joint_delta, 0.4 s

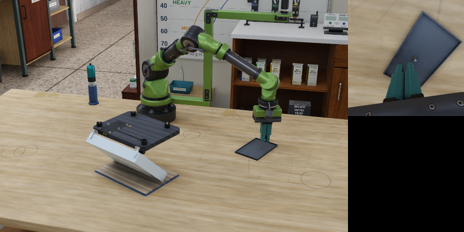R joints -47 51 35 79 -50 72 -131, 184 476 46, -1 -1 -100, 32 -95 0, 6. Camera 1824 575 840, -88 -24 -40, -26 97 -1

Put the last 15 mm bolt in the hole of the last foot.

R490422469441471685433494
